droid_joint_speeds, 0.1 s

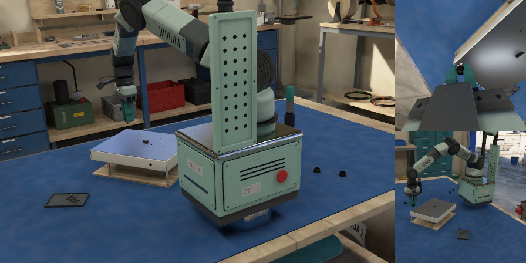R joints -26 59 -28 76 31 52 80, 580 75 141, 0 0 -100, -100 -1 0, 19. Camera -847 588 608, 82 -46 -34, -50 -86 -5

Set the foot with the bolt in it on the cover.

[0.00, 0.04, 0.01, -0.02, 0.01, -0.02, 0.00, 0.85]
